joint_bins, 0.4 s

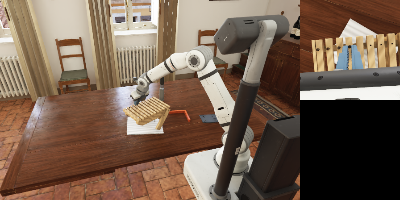R joints -35 31 97 -12 27 21, 603 356 193, 41 17 -90, 39 -92 0, 6. Torso joints 455. Base. Camera -505 575 874, 83 -23 -50, -27 -96 0

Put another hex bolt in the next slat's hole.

128 128 129 127 127 129 0 128 128 128 128
